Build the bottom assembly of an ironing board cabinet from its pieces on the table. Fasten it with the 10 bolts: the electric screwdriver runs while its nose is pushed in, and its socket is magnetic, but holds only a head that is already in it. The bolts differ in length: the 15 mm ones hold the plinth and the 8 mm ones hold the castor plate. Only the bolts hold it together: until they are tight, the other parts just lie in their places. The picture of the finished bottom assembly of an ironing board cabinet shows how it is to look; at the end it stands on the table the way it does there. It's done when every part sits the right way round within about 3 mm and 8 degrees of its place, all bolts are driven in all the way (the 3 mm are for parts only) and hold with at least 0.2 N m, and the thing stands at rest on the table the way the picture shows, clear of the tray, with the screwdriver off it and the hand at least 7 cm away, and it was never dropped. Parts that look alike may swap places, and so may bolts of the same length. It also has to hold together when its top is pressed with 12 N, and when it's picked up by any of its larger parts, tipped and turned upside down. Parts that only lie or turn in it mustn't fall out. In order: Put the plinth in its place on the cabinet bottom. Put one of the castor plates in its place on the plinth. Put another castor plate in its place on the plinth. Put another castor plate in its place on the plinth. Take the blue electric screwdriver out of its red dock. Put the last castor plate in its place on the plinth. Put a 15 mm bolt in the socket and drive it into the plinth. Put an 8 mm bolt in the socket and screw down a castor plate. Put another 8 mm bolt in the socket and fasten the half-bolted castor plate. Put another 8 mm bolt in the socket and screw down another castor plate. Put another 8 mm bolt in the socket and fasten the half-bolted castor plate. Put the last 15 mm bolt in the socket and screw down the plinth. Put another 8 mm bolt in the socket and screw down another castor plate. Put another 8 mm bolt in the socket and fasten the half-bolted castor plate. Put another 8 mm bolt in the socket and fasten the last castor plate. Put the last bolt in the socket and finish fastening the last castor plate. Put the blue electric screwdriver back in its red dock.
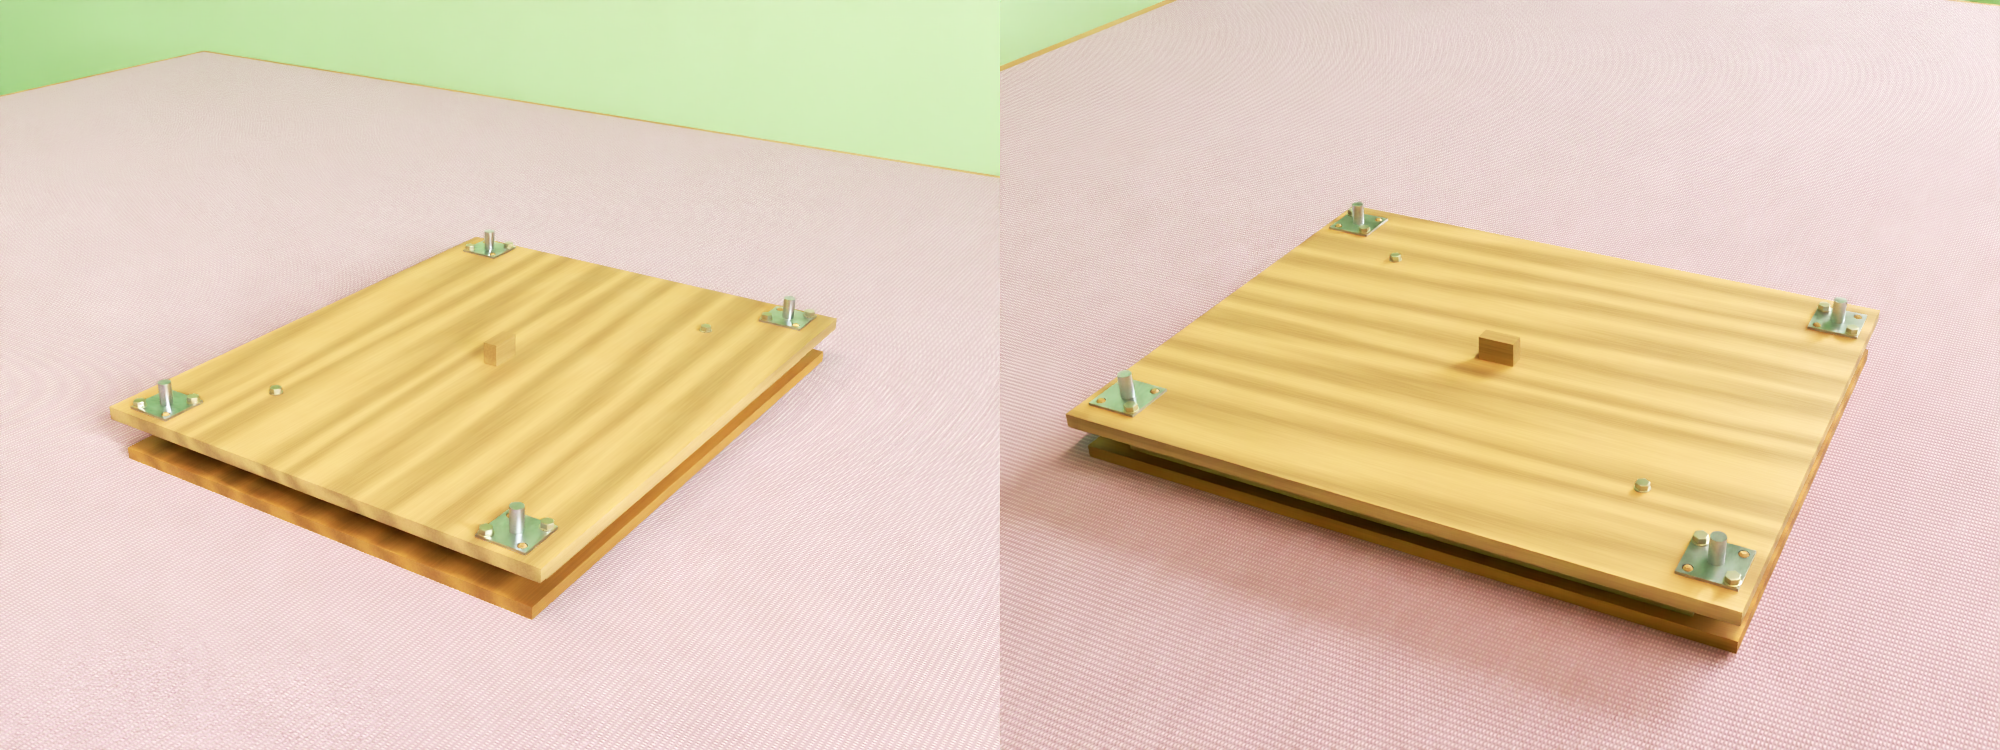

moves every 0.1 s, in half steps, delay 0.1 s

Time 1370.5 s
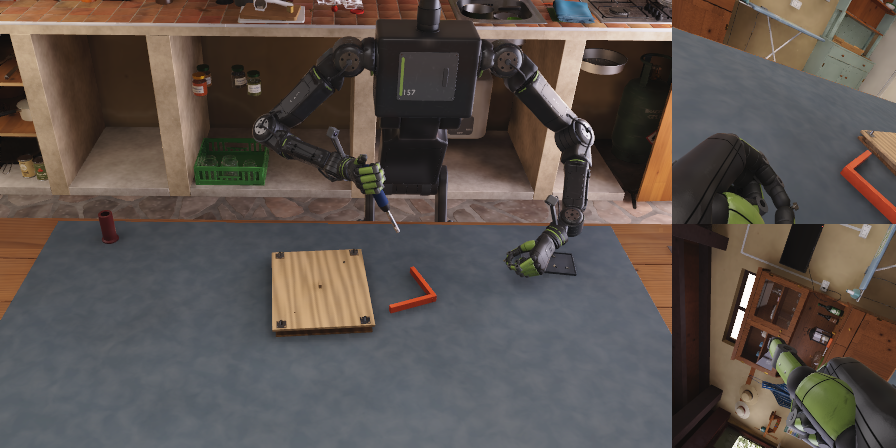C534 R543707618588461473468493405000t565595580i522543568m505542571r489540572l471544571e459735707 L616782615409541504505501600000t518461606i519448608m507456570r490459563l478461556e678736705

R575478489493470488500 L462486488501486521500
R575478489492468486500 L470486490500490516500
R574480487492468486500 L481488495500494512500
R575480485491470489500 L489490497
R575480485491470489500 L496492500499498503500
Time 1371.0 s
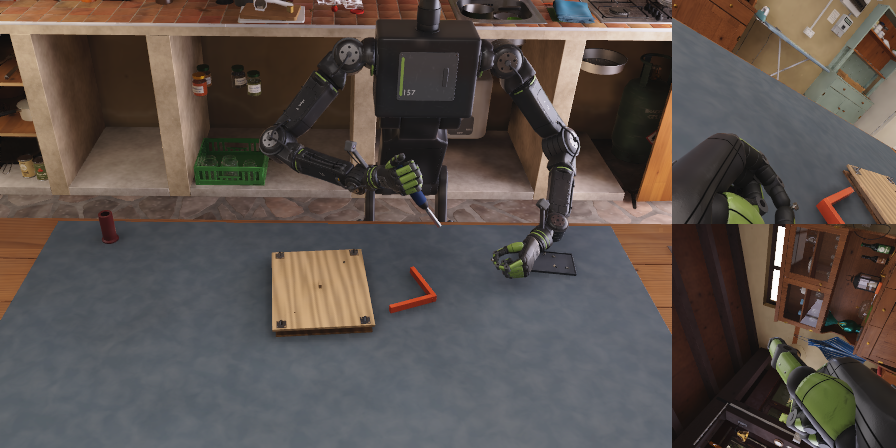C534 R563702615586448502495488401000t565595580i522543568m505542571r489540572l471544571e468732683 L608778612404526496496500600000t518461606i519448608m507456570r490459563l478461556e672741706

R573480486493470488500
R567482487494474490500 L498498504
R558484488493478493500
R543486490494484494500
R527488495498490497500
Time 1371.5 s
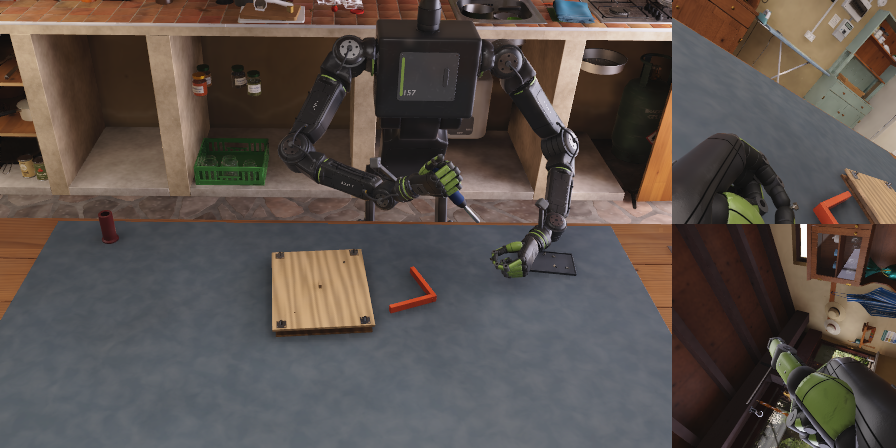C534 R581698612577441526517480404000t565595580i522543568m505542571r489540572l471544570e483727666 L608778612403525495495500600000t518461606i519448608m507456570r490459563l478461556e672741706

R512492500499494498500
R502494503
R499496503
hold
hold
R498496501498500501500
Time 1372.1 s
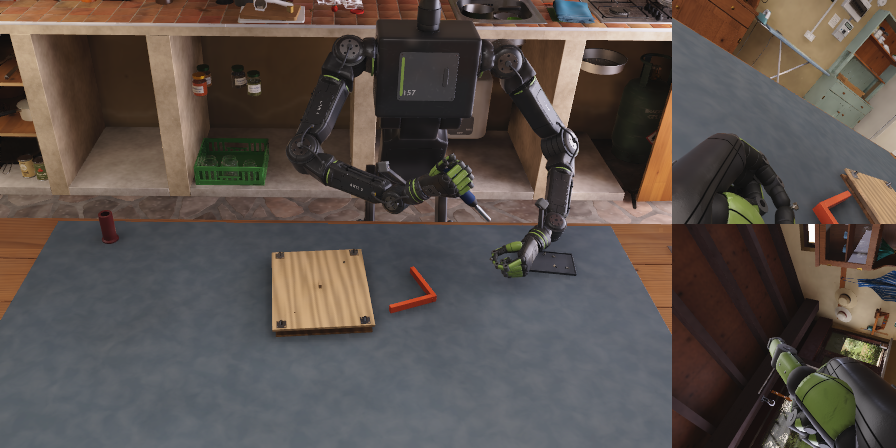C534 R584697611575441529521479404000t565595580i522543568m505542571r489540572l471544570e484726665 L608778612403525495495500600000t518461606i519448608m507456570r490459563l478461556e672741706

hold
R498496504
L498494501
L497492502
hold
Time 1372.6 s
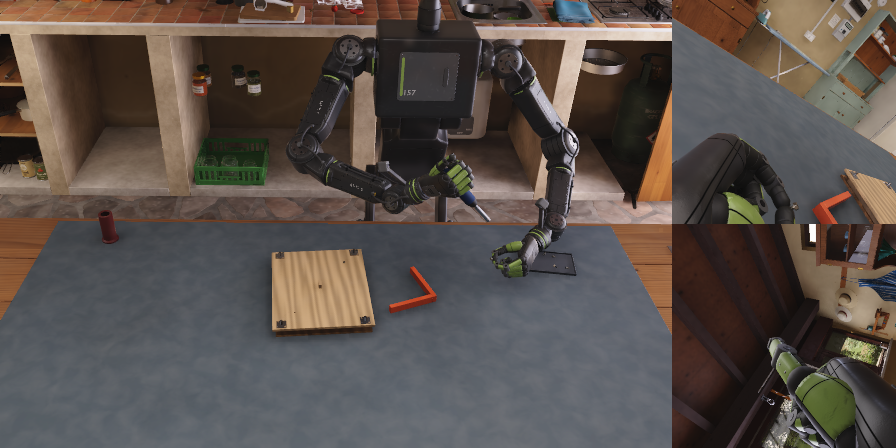C534 R584697611575441530521478405000t565595580i522543568m505542571r489540572l471544570e484726664 L607777612403525495495500600000t518461606i519448608m507456570r490459563l478461556e672741706

hold
hold
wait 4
Lt499498499
hold
hold
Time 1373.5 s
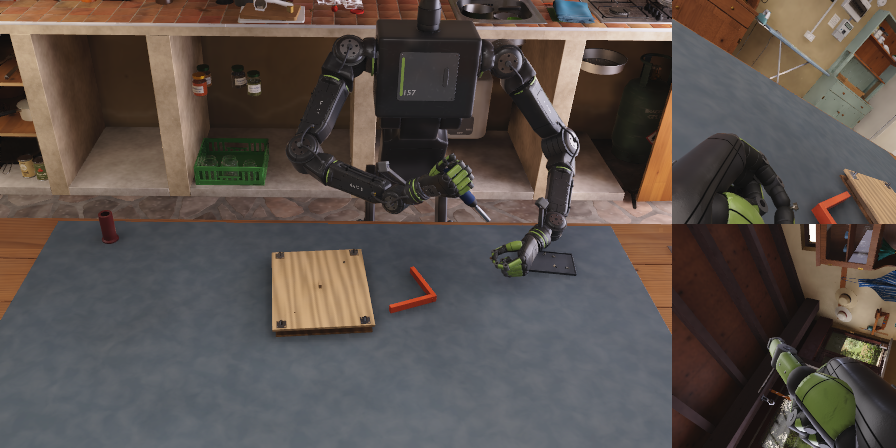C534 R584697611575441530521478405000t565595580i522543568m505542571r489540572l471544570e484726664 L607777612403525495495500600000t517461606i519448608m507456570r490459563l478461556e672741706

hold
Lt501499499
hold
hold
hold
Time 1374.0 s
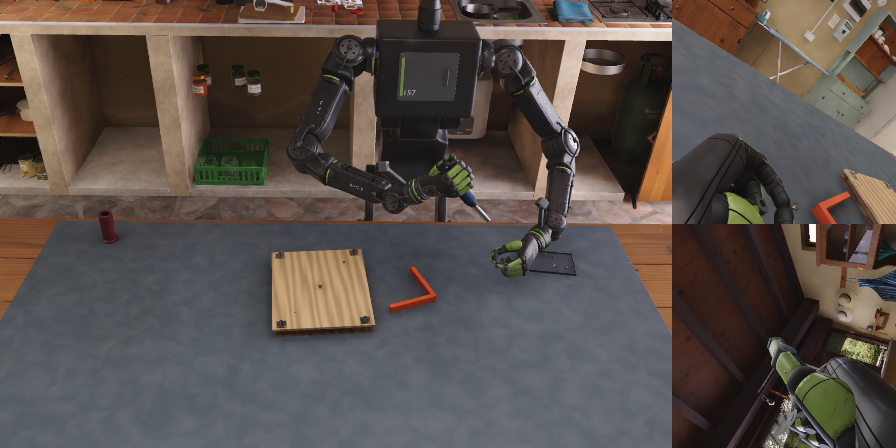C534 R584697611575441530521478405000t565595580i522543568m505542571r489540572l471544570e484726664 L607777612403525495495500600000t518461606i519448608m507456570r490459563l478461556e672741706

hold
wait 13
Lt500499500
hold
hold
hold
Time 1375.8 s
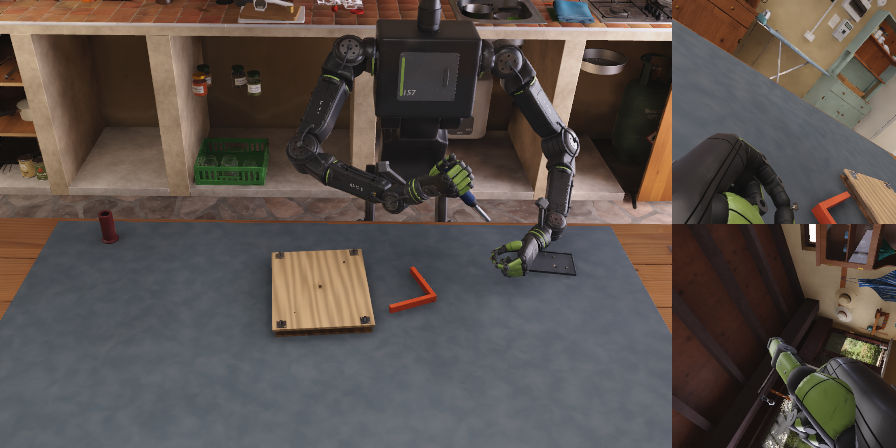C534 R584697611575441530521478405000t565595580i522543568m505542571r489540572l471544570e484726664 L607777612403525495495500600000t518461606i519448608m507456570r490459563l478461556e672741706

hold
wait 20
Lt501498499
hold
hold
hold
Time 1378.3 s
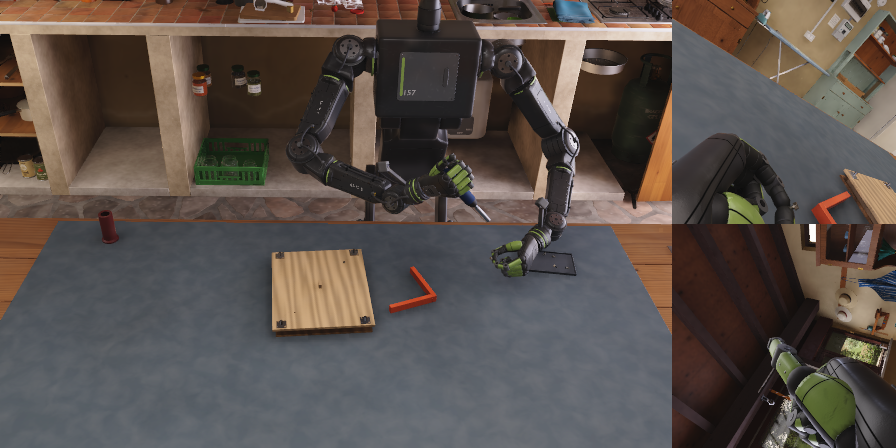C534 R584697611575441530521478405000t565595580i522543568m505542571r489540572l471544570e484726664 L607777612403525495495500600000t518461606i519448608m507456570r490459563l478461556e672741706

R498498504
R498504504496498498500 L498496501
R495512508492494498500 L498494501501500502500
R493526511484486496500m500501495 L498494501500500504500
R491542515478482495500 L498494501500500507500
R488556519473476493500 L497494502499500510500
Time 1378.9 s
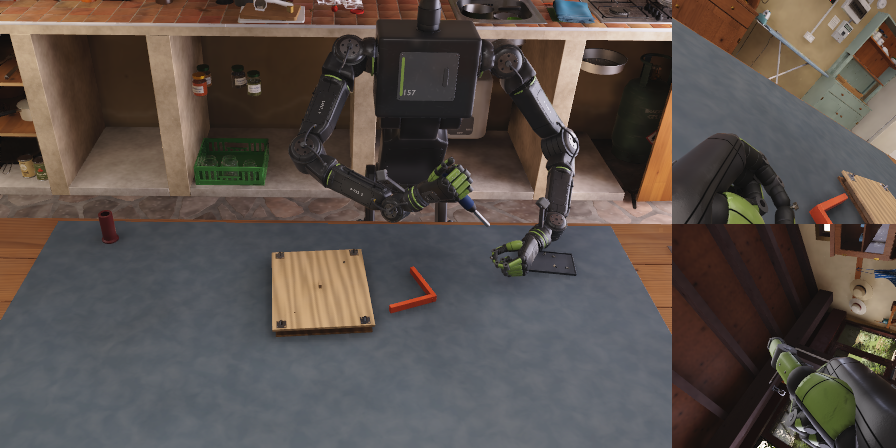C534 R582704613570443542528468409000t565595580i522543568m505542571r489540572l471544570e488725662 L607777612403523495495500600000t518461606i519448608m507456570r490459563l478461556e671741706

R487564522467472492500 L498490504498500513500e478516506
R490562522470474493500 L499492503500500512500
R494554520475478494500 L499494503501500509500
R499542514482484497500i500500496 L498492501500500507500
R505530511489490497500
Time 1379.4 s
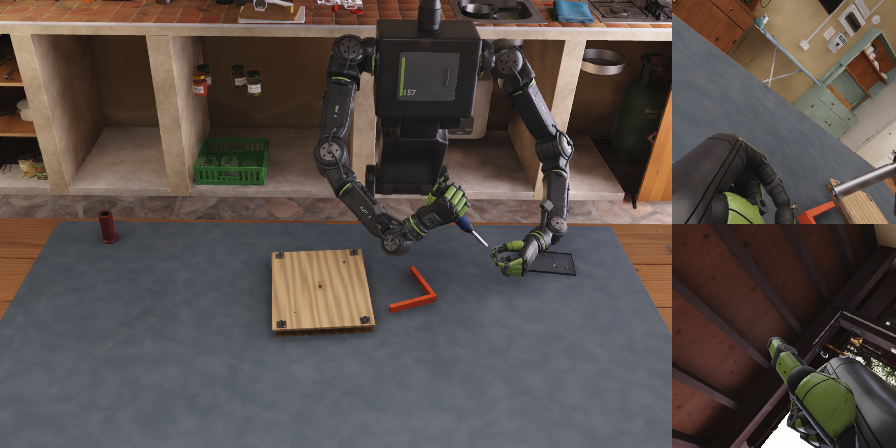C534 R580720619556452567543447427000t565595580i522543568m505542571r489540572l471544570e505726658 L607775612401513495495499600000t518461606i519448608m507456570r490459563l478461556e668744707

R507520507493496497500
R509512506
R507504503
R504502502
hold
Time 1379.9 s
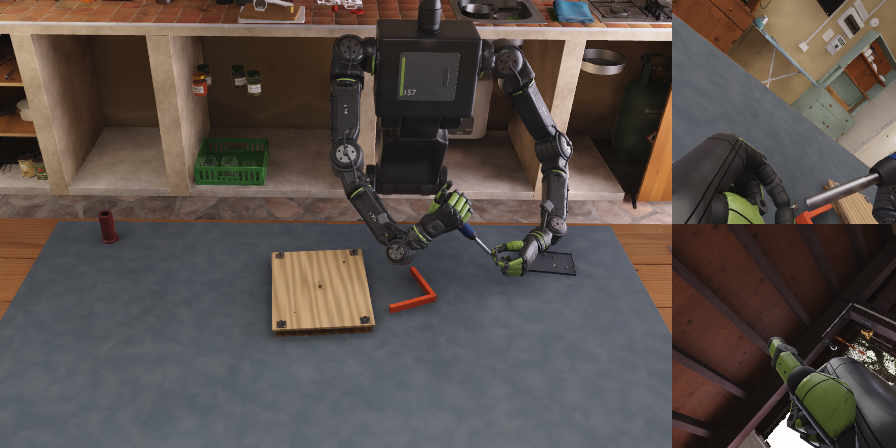C534 R582724619555453570544445429000t565595580i522543568m505542571r489540572l471544570e513727658 L607775612401513495495499600000t518461606i519448608m507456570r490459563l478461556e668744707

hold
L498496504
R498496504
hold
hold
L498498501
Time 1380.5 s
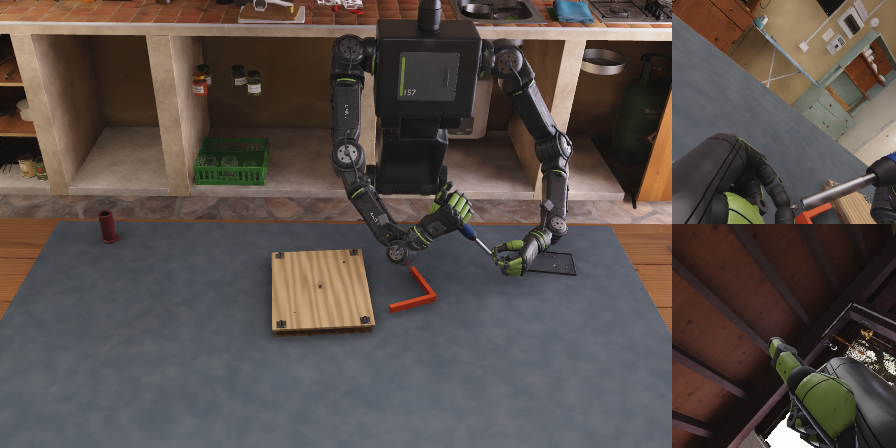C534 R582724619555453570544445429000t565595580i522543568m505542571r489540572l471544570e513727658 L607775612401513495495499600000t518461606i519448608m507456570r490459563l478461556e668744708

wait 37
Lt500499499
hold
hold
hold
hold
hold
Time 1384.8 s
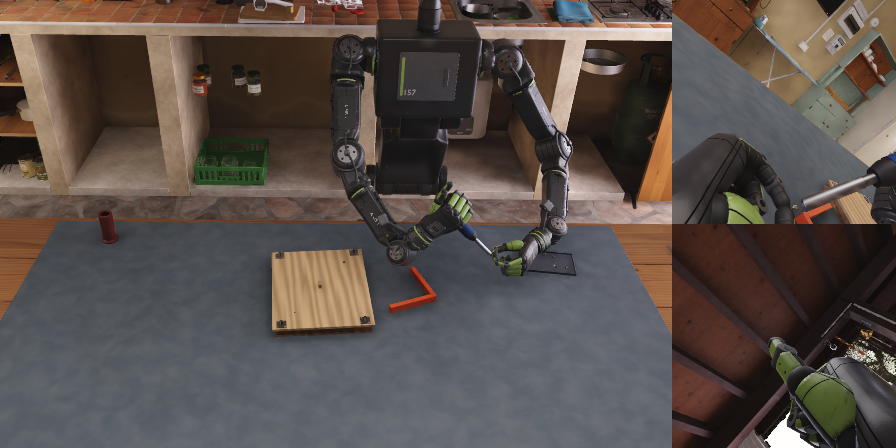C534 R582724619555453570543445429000t565595580i522543568m505542571r489540572l471544570e513727658 L607775612401513495495499600000t518461606i519448608m507456570r490459563l478461556e668744707

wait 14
L498494504i500502499
hold
L498494504500502500500
L496494505i500501499
L497494502500500500500
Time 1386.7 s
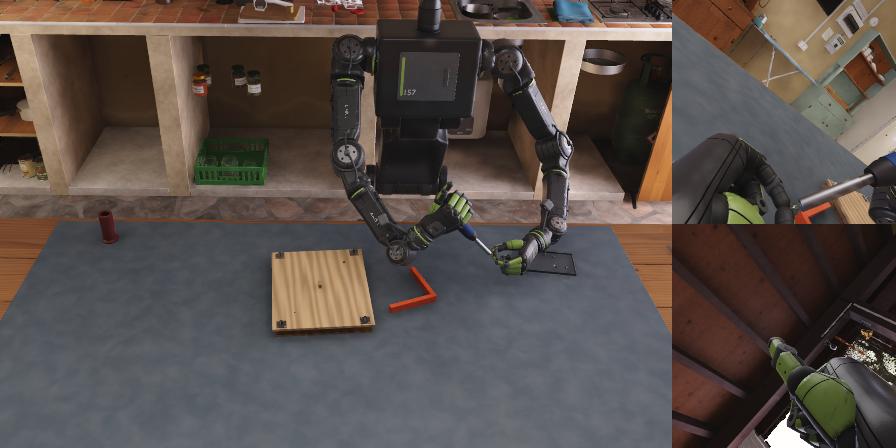C534 R582724619555453570543445429000t565595580i522543568m505542571r489540572l471544570e513727658 L607774612401513496496499600000t518461606i519448608m507456570r490459563l478461556e668744708

L497496502
L497496502
L495496503499498498500
L496496500497496499500
L496496500498500501500
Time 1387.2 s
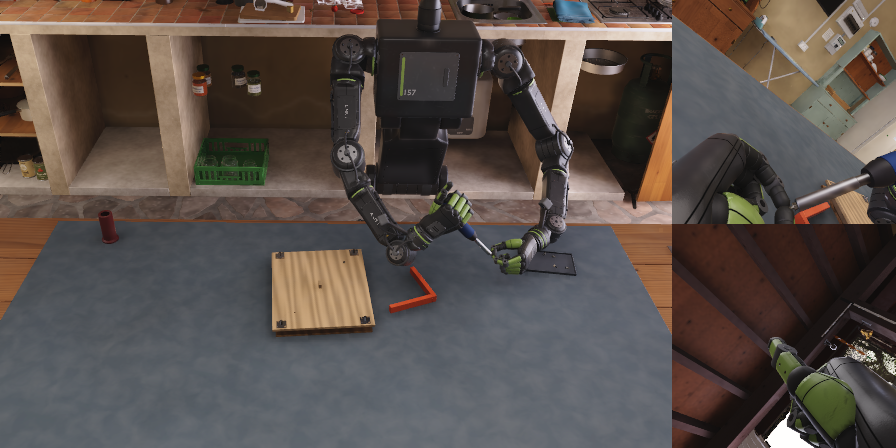C534 R582724619555453570543445429000t565595580i522543568m505542571r489540572l471544570e513727658 L606773612401513494494500600000t518461606i519448607m507456570r490459563l478461556e668744708

L496498500505506501500
L498498501504504500500
L498498501495494499500
L495500503495496499500
L494498501505508501500
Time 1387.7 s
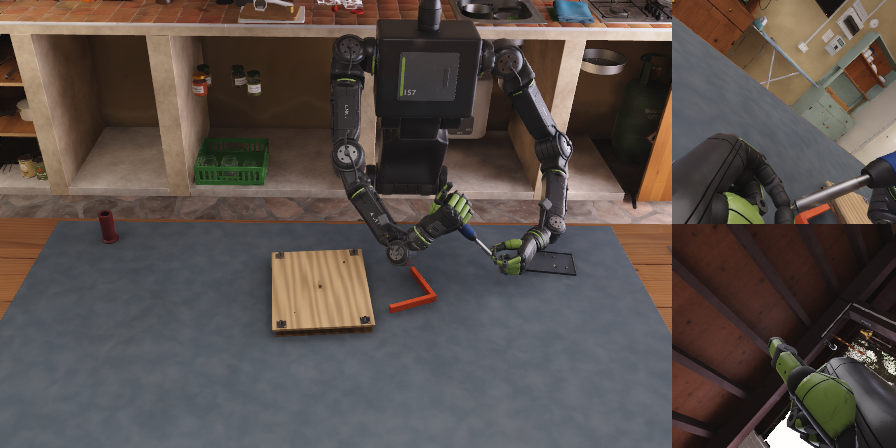C534 R582724619555453570544445429000t565595580i522543568m505542571r489540572l471544570e513727658 L606774612401513495495500600000t518461606i519448607m507456570r490459563l478461556e667745708

L497498499505506501500
L497498499495492499500
L495500503492490498500
L495498503500500500500
L498496501507508500500
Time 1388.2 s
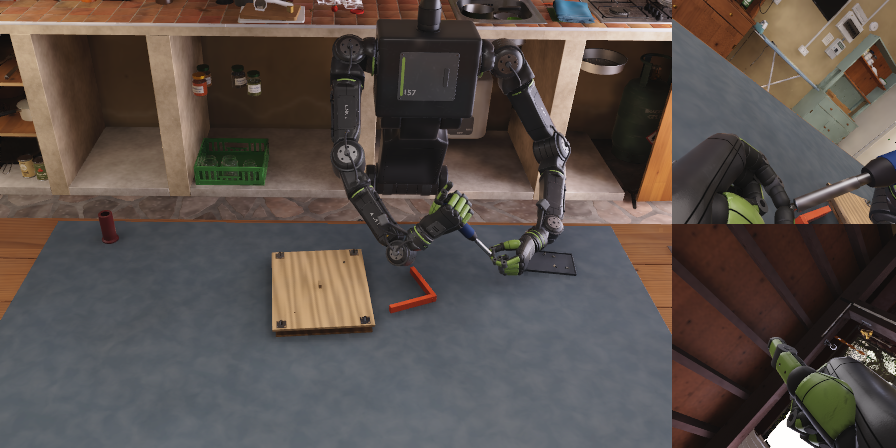C534 R582724619555454570543445429000t565595580i522543568m505542571r489540572l471544570e513727658 L605774612401513494494500600000t518461606i519448607m507456570r490459563l478461556e667745708

L500496500508510502500
L501496502508510502500
L500496504507508500500
L502494503499500498500i500501500
L500494504492492498500
